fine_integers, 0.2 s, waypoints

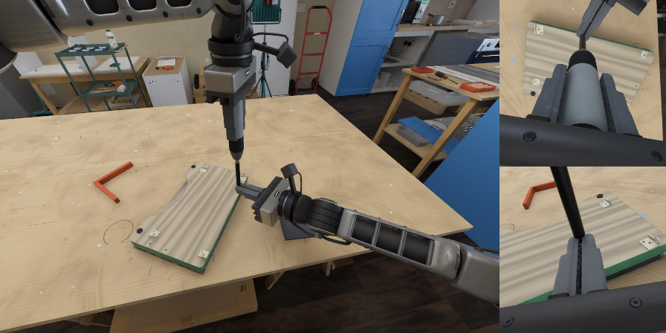R 453 50 110, 49 84 -22, 87 -50 0, 2. L 457 56 285, 0 0 -100, -97 25 0, 32. Base. Head 4 42. Camera 124 6 487, 74 5 -67, 7 -100 0
45333,4960,11003,-17879,-10336,-14262,176,45735,5626,28533,-19274,24802,-25,3207,0,0,0,692,7322

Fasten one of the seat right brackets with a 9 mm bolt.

45332,4963,11092,-17852,-10327,-14285,0,45743,5629,28633,-17424,26223,51,0,0,7,4,669,7327
